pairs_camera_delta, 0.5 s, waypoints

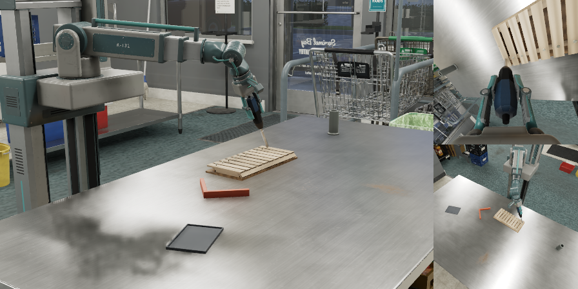R 132 -113 2100, 33 80 49, -79 52 -32, 30. Base. Camera 578, -1 -97 -25

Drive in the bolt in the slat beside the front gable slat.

position x=+9 y=-23 z=+5 rotation rx=-8.3 ry=-2.4 rz=+9.6 grip=-10 | base forward=+0 left=+0 turn_left=+0.0
